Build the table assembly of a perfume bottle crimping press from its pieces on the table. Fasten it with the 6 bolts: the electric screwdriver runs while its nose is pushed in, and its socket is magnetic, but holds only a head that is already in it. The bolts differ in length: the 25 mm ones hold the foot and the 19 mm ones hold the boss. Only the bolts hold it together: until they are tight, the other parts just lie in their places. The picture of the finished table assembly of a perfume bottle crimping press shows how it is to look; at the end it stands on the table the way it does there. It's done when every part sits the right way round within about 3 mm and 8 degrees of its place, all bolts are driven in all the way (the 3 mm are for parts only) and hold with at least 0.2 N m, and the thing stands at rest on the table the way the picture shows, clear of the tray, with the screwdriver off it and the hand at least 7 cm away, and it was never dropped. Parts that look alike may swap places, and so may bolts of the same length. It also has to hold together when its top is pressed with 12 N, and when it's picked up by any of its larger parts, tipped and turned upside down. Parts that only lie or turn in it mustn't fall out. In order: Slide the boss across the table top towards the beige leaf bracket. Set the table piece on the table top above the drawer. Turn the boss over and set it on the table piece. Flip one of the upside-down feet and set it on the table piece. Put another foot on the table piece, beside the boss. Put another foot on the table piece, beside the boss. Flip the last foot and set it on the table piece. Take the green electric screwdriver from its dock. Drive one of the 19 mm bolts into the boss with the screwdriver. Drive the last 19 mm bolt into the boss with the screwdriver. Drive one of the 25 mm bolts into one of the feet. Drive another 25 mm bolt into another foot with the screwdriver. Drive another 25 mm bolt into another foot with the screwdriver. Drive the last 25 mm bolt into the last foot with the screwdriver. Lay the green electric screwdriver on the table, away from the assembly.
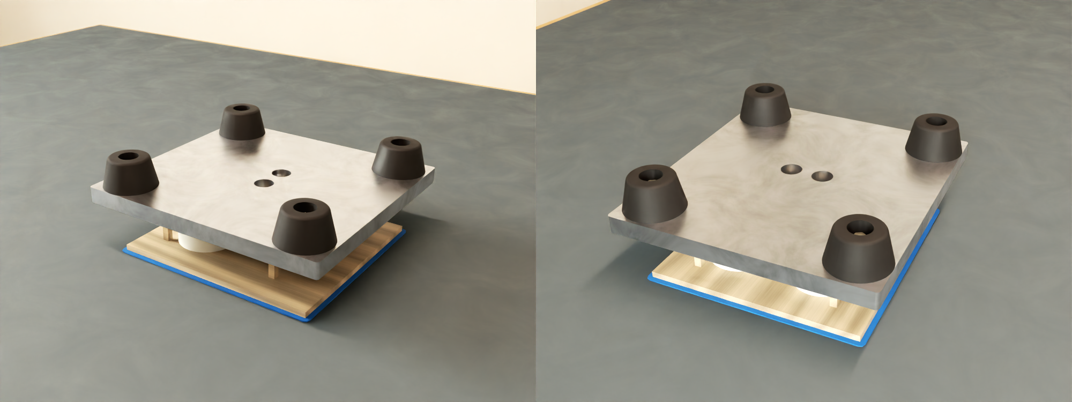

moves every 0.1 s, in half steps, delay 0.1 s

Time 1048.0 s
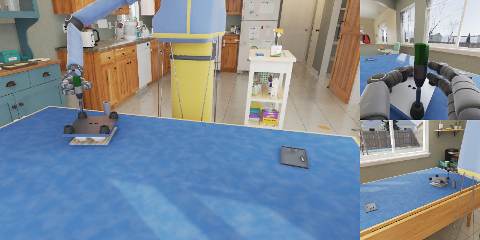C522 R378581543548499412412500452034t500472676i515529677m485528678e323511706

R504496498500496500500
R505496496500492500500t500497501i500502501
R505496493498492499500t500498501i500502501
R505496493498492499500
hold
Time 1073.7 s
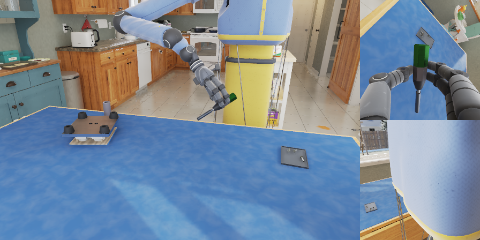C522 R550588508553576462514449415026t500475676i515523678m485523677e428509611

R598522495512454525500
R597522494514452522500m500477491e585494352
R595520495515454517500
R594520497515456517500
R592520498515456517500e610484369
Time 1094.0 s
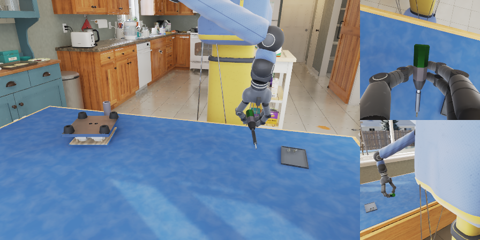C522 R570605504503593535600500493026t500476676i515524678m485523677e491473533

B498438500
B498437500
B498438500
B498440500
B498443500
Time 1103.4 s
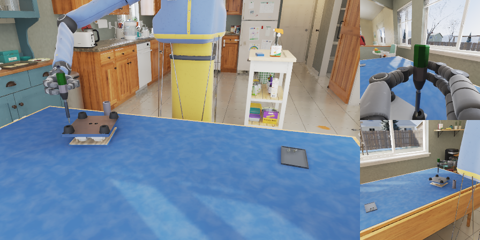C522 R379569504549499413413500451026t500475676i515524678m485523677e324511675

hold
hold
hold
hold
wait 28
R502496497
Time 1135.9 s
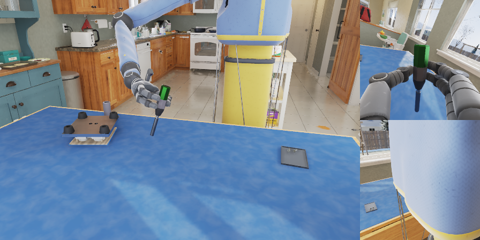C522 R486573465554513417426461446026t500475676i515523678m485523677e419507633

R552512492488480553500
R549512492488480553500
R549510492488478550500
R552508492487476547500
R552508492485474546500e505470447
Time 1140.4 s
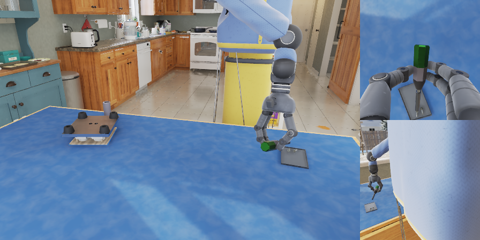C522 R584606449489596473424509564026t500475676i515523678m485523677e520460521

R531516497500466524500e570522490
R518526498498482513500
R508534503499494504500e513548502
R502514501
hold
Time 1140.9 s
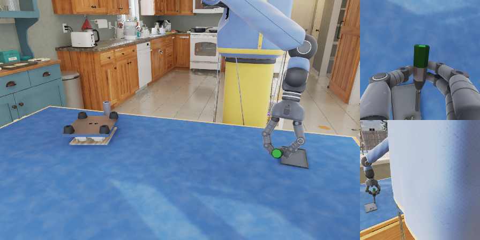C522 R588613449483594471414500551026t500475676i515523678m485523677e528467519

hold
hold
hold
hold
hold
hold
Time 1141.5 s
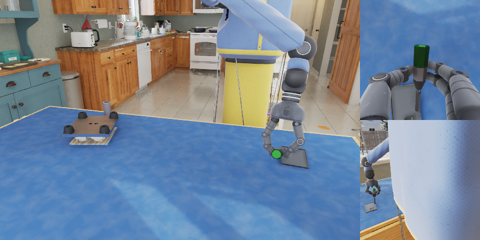C522 R588612448483594471414500551026t500475676i515523678m485523677e528467519

R502496501
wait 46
Rm500477491
hold
hold
hold
hold
hold
hold
R505496503
R515500510e498530499
R524506514e496546499
R529508515501500498500
R527504514
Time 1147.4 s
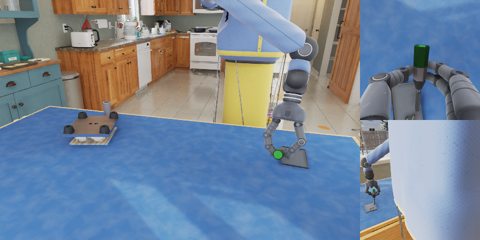C522 R591614450483594471414500551025t500475676i515523678m485523677e528472519

R524510519
R517510517
R511504512
R505500511
R503498509
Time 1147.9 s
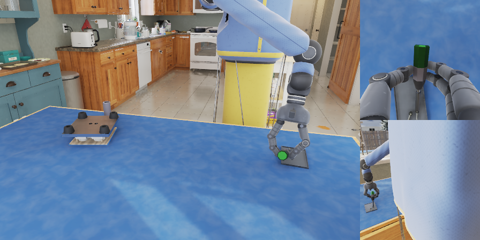C522 R596616454483594471414500551025t500475676i515523678m485523677e530474519

R504498508
R507500507
R507502507
R505502506
R504502505502500501500
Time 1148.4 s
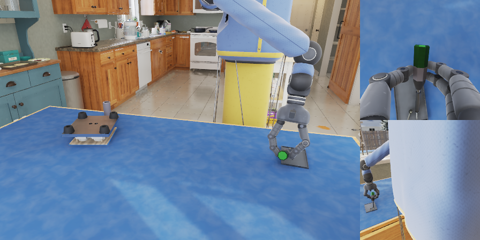C522 R597618455484594471414500551025t500475676i515523678m485523677e530475519

R504502505503500499500
R503502502504500498500
R502504501504500498500m500478491
R500504500504500498500
hold
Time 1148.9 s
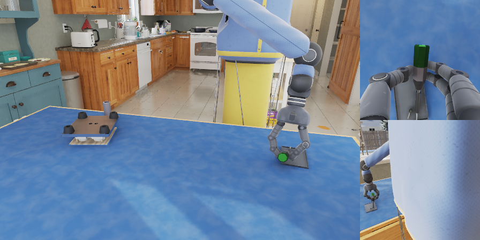C522 R597619456485596475414500551025t500475676i515523678m485523677e530477519

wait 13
Rm500478492
hold
hold
hold
Rt500530487
hold
hold
R502500501501500498500
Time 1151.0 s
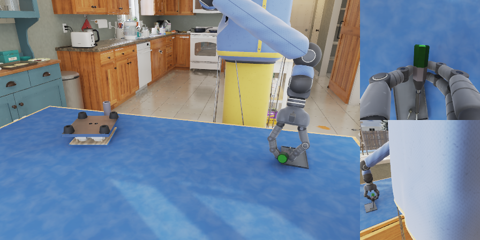C522 R597620456485596475414500551025t500475676i515523678m485523677e530477519

R502504501505500496500
R502506501507500497500
R502504501505500496500
R502504501505500496500
R500502500505500496500
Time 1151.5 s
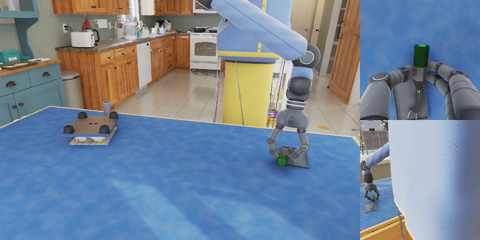C522 R597622456489598481414500551025t500475676i515524678m485523677e528479519

R502500501504500498500
R503494502
R504478505496500502500
R502460508491500506500
R495452514488500506500
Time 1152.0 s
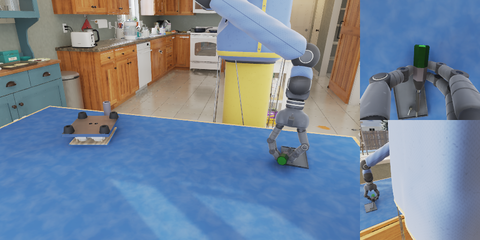C522 R597619456488597480414500551025t500476676i515524678m485523677e527476519

R486456520488500506500
R473464525491500506500
R463470528494500505500
R465476527495500504500
R472478520
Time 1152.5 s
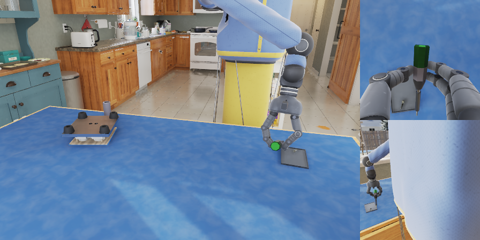C522 R590610462484595472414501551025t500476676i515524678m485523677e520468521

R485486511
hold
hold
hold
hold
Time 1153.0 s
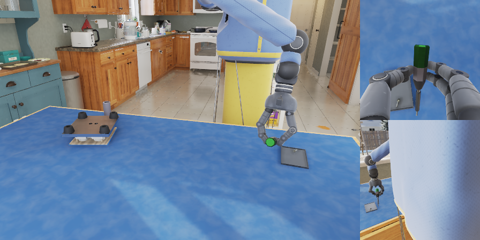C522 R587609464484595472414500551025t500476676i515524678m485523678e518467521

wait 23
Ri500476490
hold
hold
hold
hold
hold
hold
hold
hold
hold
hold
hold
hold
hold
hold
hold
hold
hold
hold
hold
hold
R503492502
R502478504
R501470503
R502478501
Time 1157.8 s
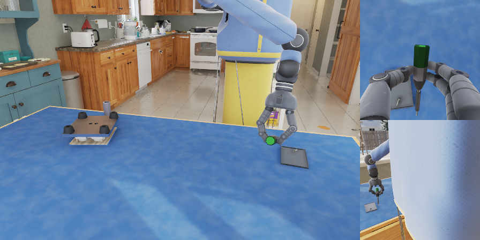C522 R587606464484595472414501551025t500476676i515524678m485523678e517465522

R502490501
hold
hold
hold
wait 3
B500497500
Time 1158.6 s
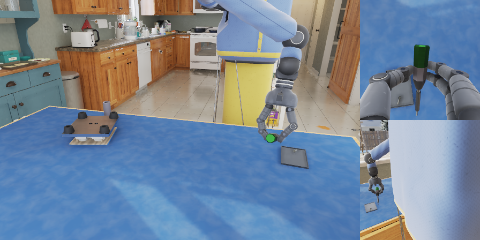C522 R587605464484595472414500551025t500476676i515524678m485523678e517464522

B499490500
B499481500
B499474500
B498467500
B498459499
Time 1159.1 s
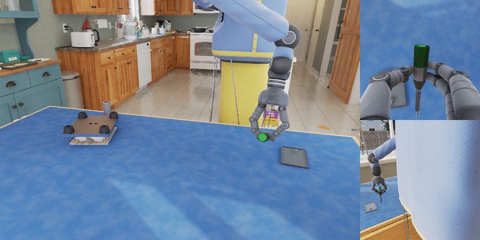C522 R577605467483595472414500551025t500476676i515524678m485523678e507464525

B498453499
Ri500476491 B497449500
B497444500
B497441499
B496439499
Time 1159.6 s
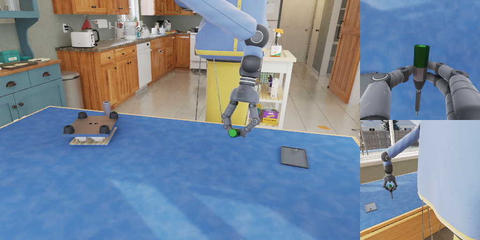C522 R550605477484595472414500551025t500476676i515524678m485523678e480464535

B496437499
Rm500477491 B497437499
B497439499
B496441499
B497444499
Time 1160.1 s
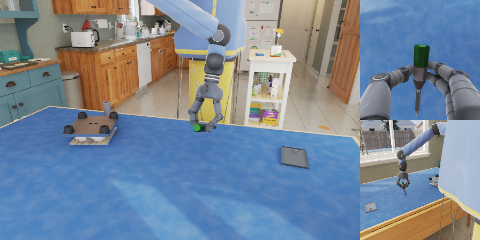C522 R518605488484595472414500551025t500476676i515524678m485523678e448464547

B497448500
B497453500
B498460499
B499467499
B499474500
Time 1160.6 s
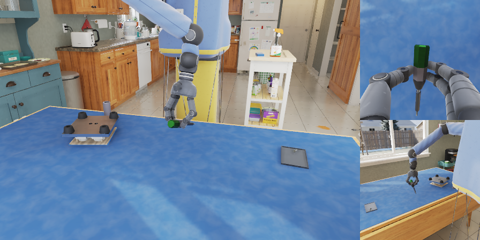C522 R495605496484595472414501551025t500476676i515524678m485523678e426464555

B499481500
B499489500
hold
hold
hold
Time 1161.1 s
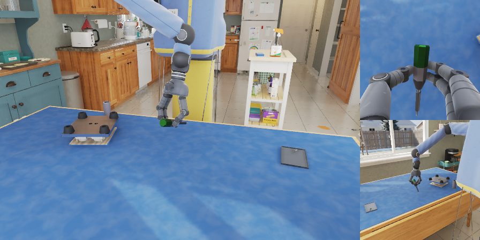C522 R490605498484595472414500551025t500476676i515524678m485523678e421464557

hold
hold
hold
hold
hold
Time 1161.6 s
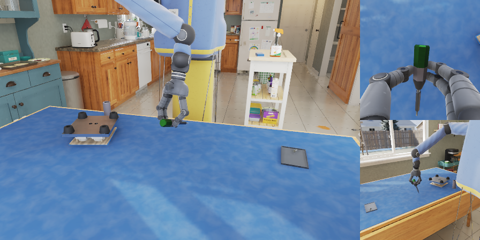C522 R490605498484595472414500551025t500476676i515524678m485523678e420464557

hold
hold
hold
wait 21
R502494501501502498500
R494492501501512491500
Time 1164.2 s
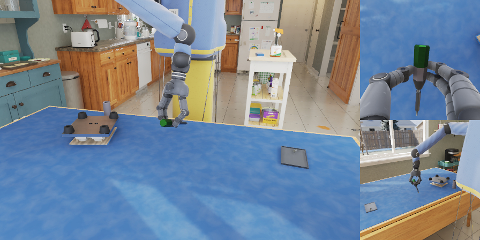C522 R490605498484595472414500552025t500476676i515524678m485523678e420464557

R486488503500524483500
R481486504501534474500
R476482503502540470500
R473482503503542468500
R475482505504542466500
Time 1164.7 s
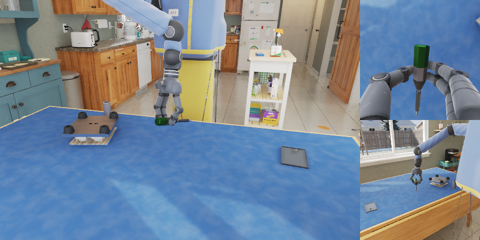C522 R485602499496597476433516573025t500476676i515524678m485523678e400469562

R476482503506544467500
R474482502507544468500
R476484503507542468500
R476484503507544468500e423536544
R473486503509544470500
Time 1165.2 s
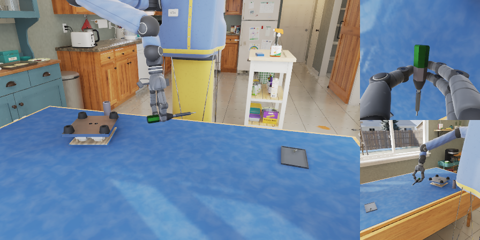C522 R479599499516596479474525593025t500476676i515524678m485523678e378478573

R474484502509544470500
R475488505512544469500
R476482503512542469500
R475484505513542470500
R475484505513542470500
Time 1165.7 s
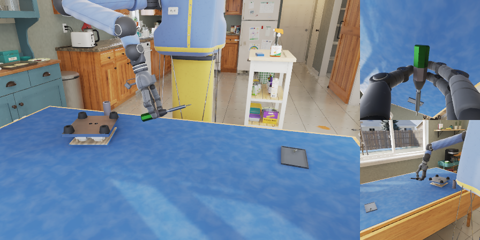C522 R472595500534592478521515597025t500476676i515524678m485523678e361488586

R475484505516542470500e448538551
R475484505516542470500
R476482503516542470500
R474482502516542470500
R475484505519540469500
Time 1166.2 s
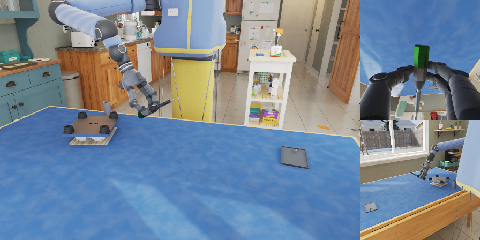C522 R465591500549584475558490581025t500476676i515524678m485523678e348498600

R477484506519540469500
R476484503519540469500
R477486506519540469500e465536554
R477484506520538468500
R475484507522538469500
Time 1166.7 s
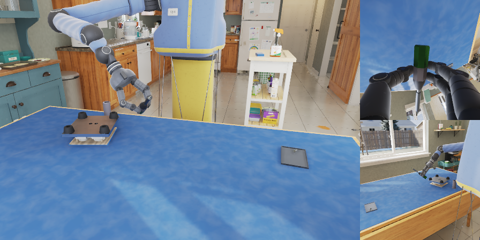C522 R458588501560573468576458550025t500476676i515524678m485523678e339508615

R477484506522538469500
R478486504521536466500
R475486505521536466500
R474484506523536467500
R477484506523536467500
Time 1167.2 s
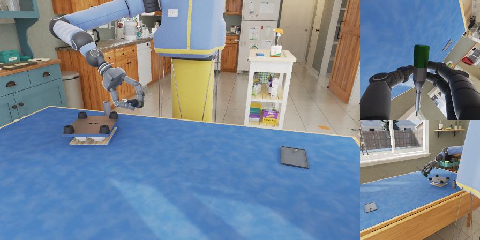C522 R451584502568561460570429511025t500476676i515524678m485523678e333518629

R477486506521534466500e484532555
R477486506522534464500
R477486506522534464500
R477486506523532463500
R477484506522532462500
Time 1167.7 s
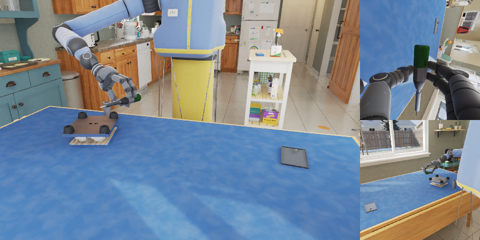C522 R445580503571548450541413474025t500476676i515524678m485523677e330526643

R475484505522532462500
R477484506522530462500e493526549
R475484505522528462500
R475484505520528460500
R475482505521528459500
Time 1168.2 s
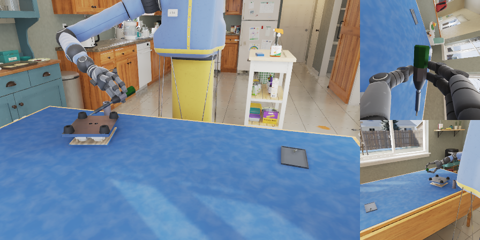C522 R437577504571535439498414449025t500476676i515524678m485523677e328534656

R477482506521528459500
R477482506520526458500
R477484506518526456500
R475482505518524456500
R475482507519524455500e506524541
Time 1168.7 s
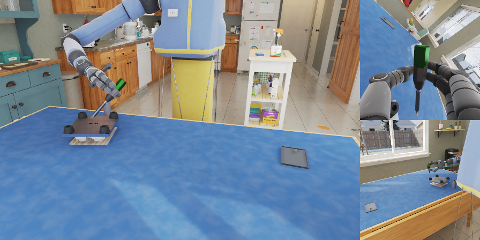C522 R430572504565521427453436439025t500476676i515524678m485523677e329541668

R474482506517524454500
R474484506515522454500
R475484505515520454500
R473482503514520451500
R475482505513518453500e513528531
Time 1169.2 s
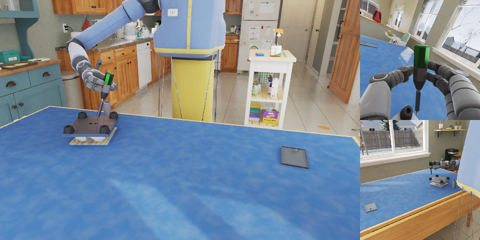C522 R422568505556508418421474444025t500476676i515524678m485523677e332549678

R478488504511516459500
R486504503507512473500
R498520503502506487500
R503516502
hold
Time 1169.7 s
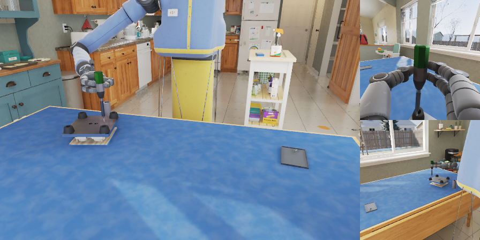C522 R417569506548501413413500452025t500476676i515524678m485523678e335554682

hold
hold
hold
R502496501
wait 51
R502496497
R503496492
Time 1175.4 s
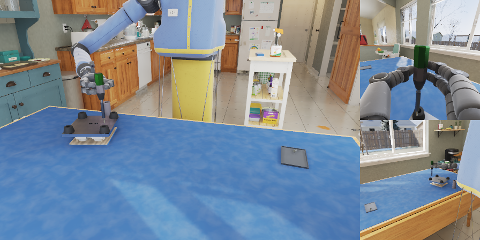C522 R417569505548501412412500452025t500476676i515524678m485523677e335554682

R504496491
R505496493
R505496493
R503496492
R504496491
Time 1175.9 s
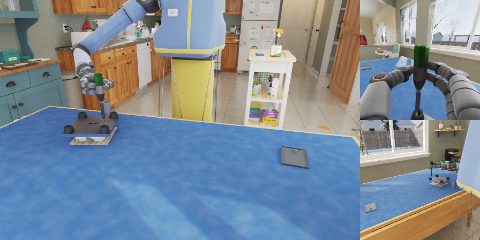C522 R417570503548501412412500452025t500476676i515524678m485523678e336555680

R504498491
R505498493
R503498495
R502502497
R503504499
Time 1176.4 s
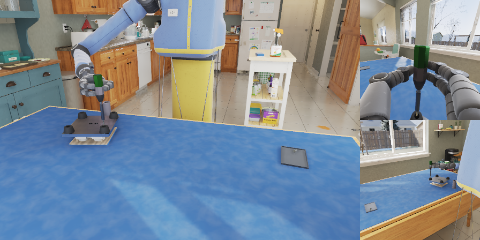C522 R417570500548500412412500452025t500476676i515524678m485523678e337556678

R502506501
R502504501
hold
hold
R503496502
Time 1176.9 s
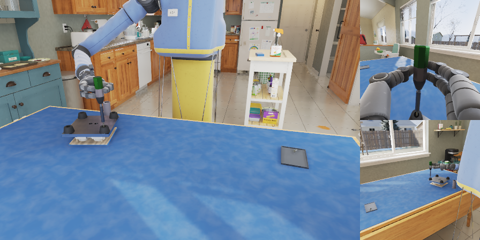C522 R417572500548501412412500452025t500476676i515524678m485523678e337557678

hold
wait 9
R504498501e497494498
R504500501
R503502499
R503504502
